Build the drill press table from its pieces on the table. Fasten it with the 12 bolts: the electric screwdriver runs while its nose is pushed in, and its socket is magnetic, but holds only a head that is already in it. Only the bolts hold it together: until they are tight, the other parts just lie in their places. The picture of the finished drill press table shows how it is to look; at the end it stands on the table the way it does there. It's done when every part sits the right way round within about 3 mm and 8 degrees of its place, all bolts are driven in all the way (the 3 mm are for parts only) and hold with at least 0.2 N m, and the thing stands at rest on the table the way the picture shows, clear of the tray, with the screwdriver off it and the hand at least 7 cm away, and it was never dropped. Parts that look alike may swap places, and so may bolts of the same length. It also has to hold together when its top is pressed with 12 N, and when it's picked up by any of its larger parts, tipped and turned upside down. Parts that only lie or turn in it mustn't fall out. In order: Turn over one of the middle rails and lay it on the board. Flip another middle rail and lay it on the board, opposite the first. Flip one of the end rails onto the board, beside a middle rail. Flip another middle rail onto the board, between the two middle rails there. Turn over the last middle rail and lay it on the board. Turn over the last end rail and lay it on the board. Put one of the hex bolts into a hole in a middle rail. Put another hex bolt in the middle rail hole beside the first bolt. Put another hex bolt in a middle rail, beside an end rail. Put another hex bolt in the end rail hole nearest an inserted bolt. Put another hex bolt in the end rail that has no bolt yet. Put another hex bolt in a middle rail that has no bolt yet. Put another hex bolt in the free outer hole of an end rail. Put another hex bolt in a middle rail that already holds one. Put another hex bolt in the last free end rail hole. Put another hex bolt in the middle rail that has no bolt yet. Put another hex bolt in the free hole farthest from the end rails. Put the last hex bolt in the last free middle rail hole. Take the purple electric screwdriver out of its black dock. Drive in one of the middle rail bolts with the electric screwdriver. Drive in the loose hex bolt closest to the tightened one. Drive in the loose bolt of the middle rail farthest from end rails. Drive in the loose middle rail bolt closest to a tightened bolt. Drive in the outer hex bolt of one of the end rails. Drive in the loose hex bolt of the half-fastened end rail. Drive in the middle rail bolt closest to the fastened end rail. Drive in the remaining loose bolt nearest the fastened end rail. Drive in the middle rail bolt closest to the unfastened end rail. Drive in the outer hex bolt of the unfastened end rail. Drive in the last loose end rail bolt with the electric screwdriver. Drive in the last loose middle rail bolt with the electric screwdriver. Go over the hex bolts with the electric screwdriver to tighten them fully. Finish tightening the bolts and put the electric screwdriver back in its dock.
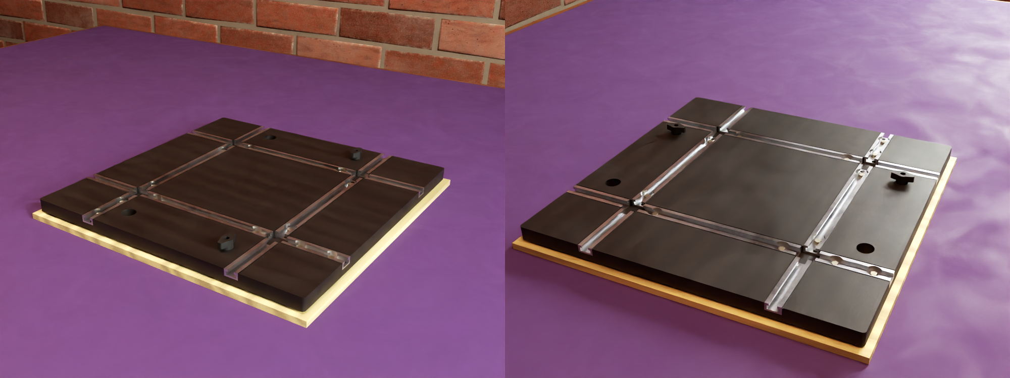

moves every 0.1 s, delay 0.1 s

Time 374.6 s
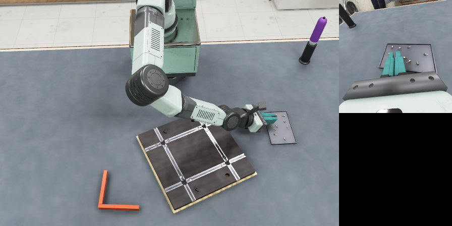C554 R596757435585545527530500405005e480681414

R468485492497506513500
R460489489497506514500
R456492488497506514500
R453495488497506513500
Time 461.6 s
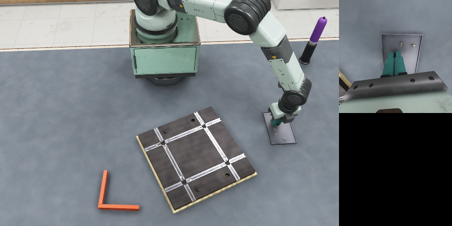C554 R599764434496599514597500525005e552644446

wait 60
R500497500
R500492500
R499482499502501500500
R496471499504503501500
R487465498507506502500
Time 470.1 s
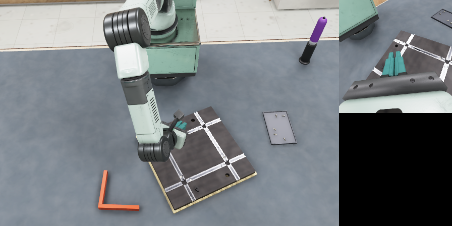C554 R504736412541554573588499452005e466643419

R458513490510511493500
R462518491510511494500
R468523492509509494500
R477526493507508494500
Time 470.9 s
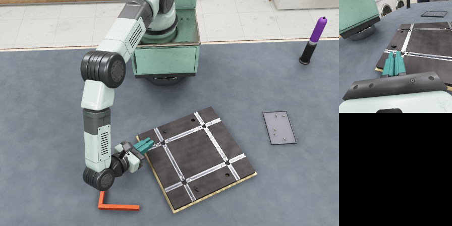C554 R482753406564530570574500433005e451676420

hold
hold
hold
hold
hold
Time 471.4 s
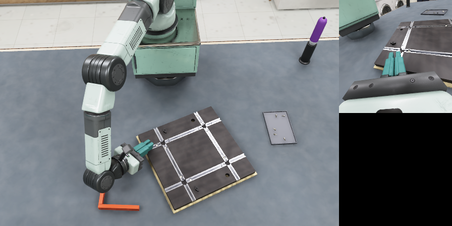C554 R482755406564531570574500433005e452677420

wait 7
R500501500
hold
R500502500
R500503500
hold
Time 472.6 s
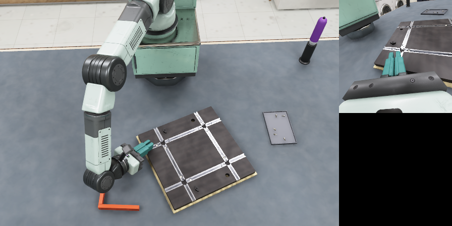C554 R482755406564531570574500433005e452678420

R500502500
R500502500
hold
R500501500
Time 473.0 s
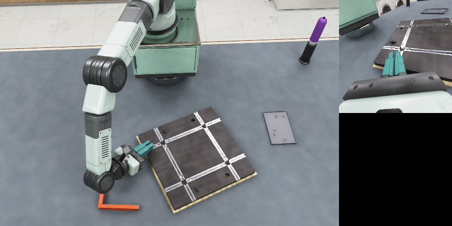C554 R482756406564531570574500433005e452679420

hold
R500501500
hold
hold
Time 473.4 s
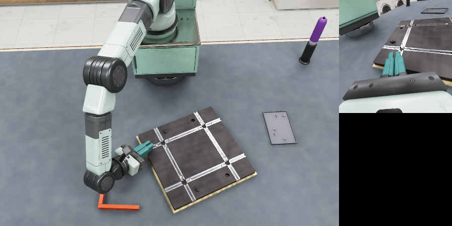C554 R482757406564531570574500433005e452679420

hold
hold
hold
hold
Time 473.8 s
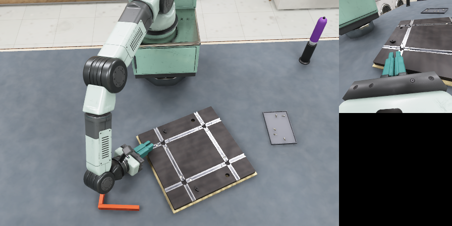C554 R482757406564531570574500433005e452679420

hold
R500500500500500500516
hold
hold
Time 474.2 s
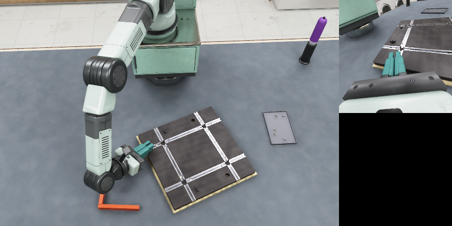C554 R482757406564531570574500433005e452679420

hold
hold
hold
hold
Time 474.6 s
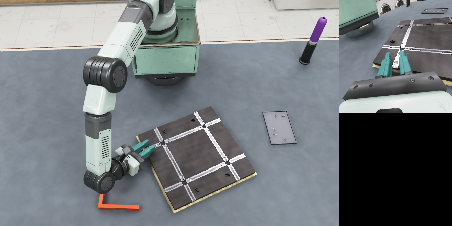C554 R482757406564531570574500433021e452679420

hold
hold
hold
hold
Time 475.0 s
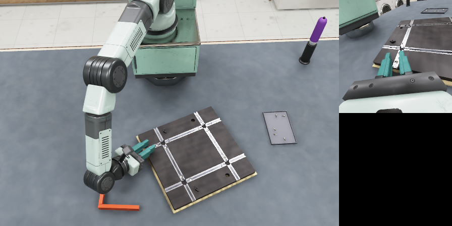C554 R482757406564531570574500433021e452679420

hold
hold
hold
hold
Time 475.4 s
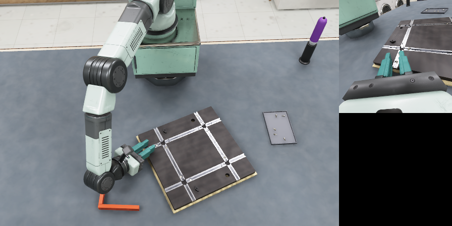C554 R482757406564531570574500433021e452679420

hold
hold
hold
hold
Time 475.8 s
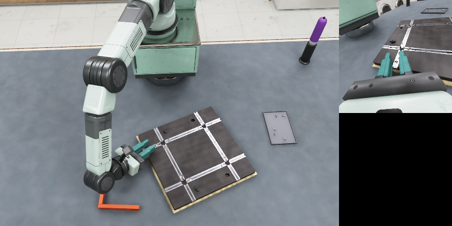C554 R482757406564531570574500433021e452679420

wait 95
R500499500500500500503
R500495500
R502491502498498501500
R508488506496495503495
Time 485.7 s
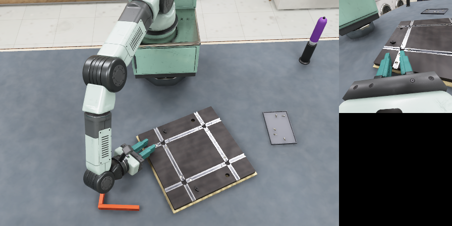C554 R482755406563532571575500433024e452676420

R516488510494493505500
R526491515492490506500e515459496
R533494520491489507500
R538495522491489507500
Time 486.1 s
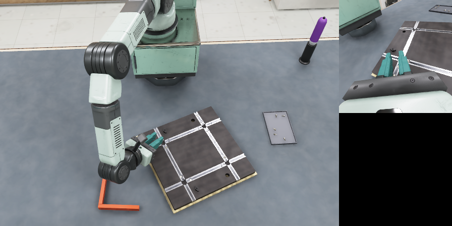C554 R493751413550545574583500445019e459659418

R539497521491490506500
R541498520490490505500
R543498520490489505500
R544498518491490504500
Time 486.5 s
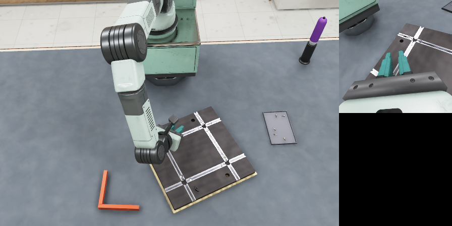C554 R511750422533560573591500459019e473645417

R545499516491491504500
R545500514490491504500
R547500512490490503500
R547500510490490502500
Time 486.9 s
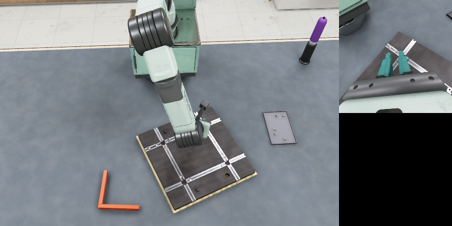C554 R531749428519571567596500473019e492637419

R546501508490491502500
R548501505490491502500
R548502503490490502500
R549502501490490501500
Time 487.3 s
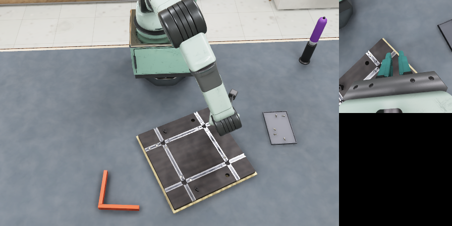C554 R552750431507581558599500488019e512634424

R548502498490491500500
R549502495489490500500
R548502492489490500500
R546503490489490500500
